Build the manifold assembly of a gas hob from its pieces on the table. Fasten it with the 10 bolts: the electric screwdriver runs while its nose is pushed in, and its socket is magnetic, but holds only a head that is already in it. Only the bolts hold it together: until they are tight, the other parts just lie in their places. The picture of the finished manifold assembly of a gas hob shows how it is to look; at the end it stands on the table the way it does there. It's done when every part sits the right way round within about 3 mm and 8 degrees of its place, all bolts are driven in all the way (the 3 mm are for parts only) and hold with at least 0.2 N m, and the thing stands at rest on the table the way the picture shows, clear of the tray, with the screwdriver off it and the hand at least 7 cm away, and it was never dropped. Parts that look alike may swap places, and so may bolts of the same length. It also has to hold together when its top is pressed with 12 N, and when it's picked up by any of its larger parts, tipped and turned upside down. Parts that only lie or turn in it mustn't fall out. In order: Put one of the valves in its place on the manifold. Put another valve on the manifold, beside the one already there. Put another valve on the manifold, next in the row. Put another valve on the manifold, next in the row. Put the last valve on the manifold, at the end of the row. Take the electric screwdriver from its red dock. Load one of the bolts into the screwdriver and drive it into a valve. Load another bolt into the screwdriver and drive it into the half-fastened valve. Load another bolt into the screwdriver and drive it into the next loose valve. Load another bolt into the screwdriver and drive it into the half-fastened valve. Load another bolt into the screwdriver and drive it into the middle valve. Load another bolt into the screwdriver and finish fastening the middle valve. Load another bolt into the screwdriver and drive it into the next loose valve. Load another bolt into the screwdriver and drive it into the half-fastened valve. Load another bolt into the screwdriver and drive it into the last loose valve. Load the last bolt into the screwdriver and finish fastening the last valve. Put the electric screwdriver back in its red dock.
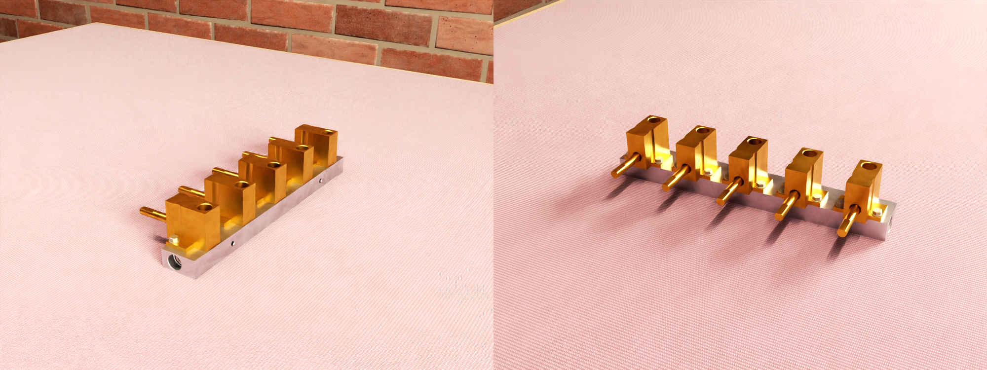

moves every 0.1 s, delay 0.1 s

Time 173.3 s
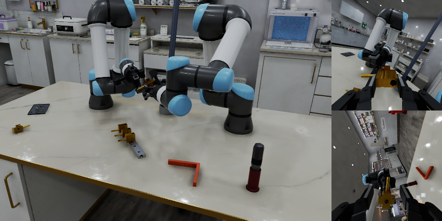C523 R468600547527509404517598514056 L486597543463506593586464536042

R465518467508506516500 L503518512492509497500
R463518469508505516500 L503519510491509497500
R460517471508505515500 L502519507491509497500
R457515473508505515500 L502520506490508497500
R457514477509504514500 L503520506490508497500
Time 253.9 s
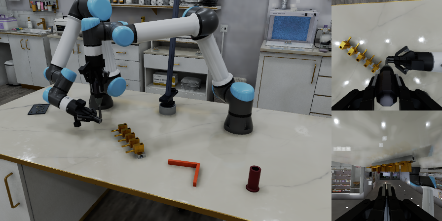C523 R422647561589531466536500593003 L424608559501600500408501540033

hold
L500500500
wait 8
L500500500500505501500
L499500500500512501500
L499500499500517500500
L500501500500519500500
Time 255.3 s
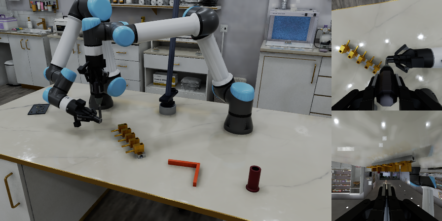C523 R422647561589531466536500593003 L423608559501600500416501554033

L501501500500518501500
L500501501500518500500
L499499500500518500500
L498499500500518500500
L499499500500518500500
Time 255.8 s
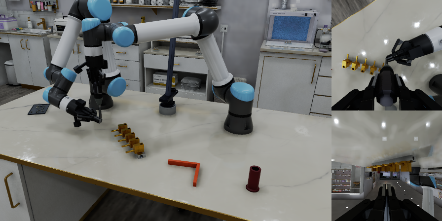C523 R422647561589531466536500593002 L423608560501600500439500580033

L500499500500518501500
L500499500500518501500
L500499500500518500500
L500499501500518500500
L500499501500518501500
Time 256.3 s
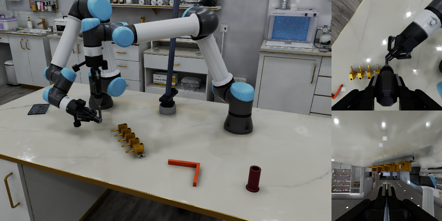C523 R422647561589531466536500593003 L423608560501600500470500595033

L500499501500518500500
L500498501500518500500
L500498500500519500500
L500498499501518500500
L500498499501518500500
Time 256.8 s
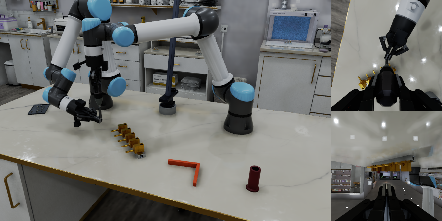C523 R422647561589531466536500593002 L423608560501600500505500600033

L501498500500518501500
L501499500500508500500
L500499499500495500500
L500500499500492500500
L501501500499498500500
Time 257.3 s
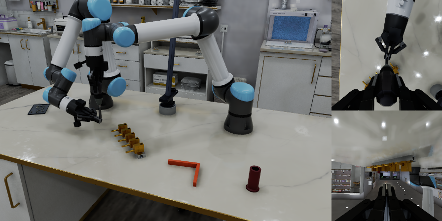C523 R422647561589531466536500593002 L424608560500600501514499599033

L501501500499502500500
hold
hold
hold
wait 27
R500500500500500500511
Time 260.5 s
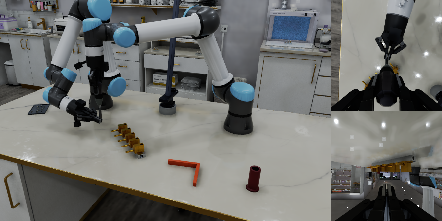C523 R422647561589531466536500593002 L424609560500600501515500599033

hold
hold
hold
R499499500
R496498501
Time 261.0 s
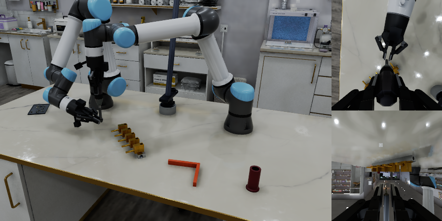C523 R422647561589531466536500593017 L424609560500600500515500599033

R491497503501500500500
R484496505503500500500 L500498501
R477496506505501500500 L500497501
R471496506509503501500 L499496501
R467496507512505502500 L499495500
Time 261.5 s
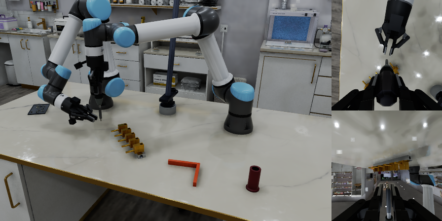C523 R411645563587534466539493592017 L424608560500600500515500599033

R466498508515506502500 L500494500
R465500508517506502500 L500493500
R465500508517507502500 L501493501500499500500
R465500509517508502500 L502494501500498499500
R466500510517508502500 L503496502500497500500
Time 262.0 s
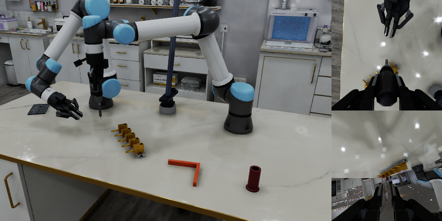C523 R392644568582547466551469580017 L424605560500600500514500599033

R467500511517509502500 L504498503500496500500
R468499513517510503500 L505499504500495500500
R469498515516510503500 L506501504500495500500
R470497516516510503500 L505501504500495500500
R470496516516510503500 L505502504500495500500
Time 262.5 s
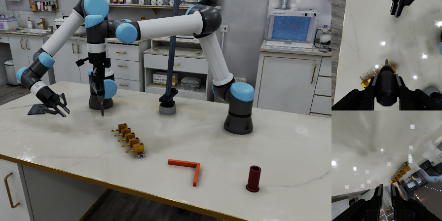C523 R375643576573560468565450557017 L427606562500600500505500600033

R471496516516511503500 L506502504500494500500
R471497517515511503500 L506501504500494500500
R471499516515511503500 L506500504500495500500
R470499516515512503500 L506501504500495500500
R471501518514512502500 L507501504500494500500
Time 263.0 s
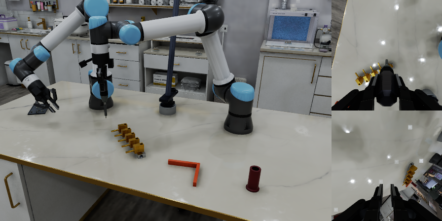C523 R359642585564572472577442526017 L430607564500600500494500600033

R472503521514513502500 L507501504500494500500
R473504522514513503500 L505500504500495500500
R474505523514513504500 L505501505500495499500
R473506523514513503500 L506501504500494499500
R473506523513513503500 L507502504500494500500
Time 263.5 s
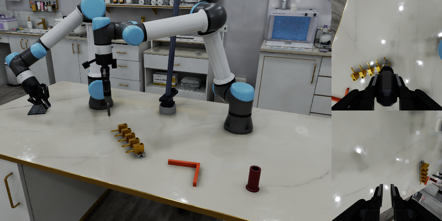C523 R344644597554581476582443491017 L433608567501600500483500599033

R475506522513514503500 L507502504500495500500
R476505522513514503504 L507501504500495500500
R477503523513514503500 L507502504500494500500
R477502525513514504500 L507502504500494500500
R478502526512514504497 L507501504500495500500
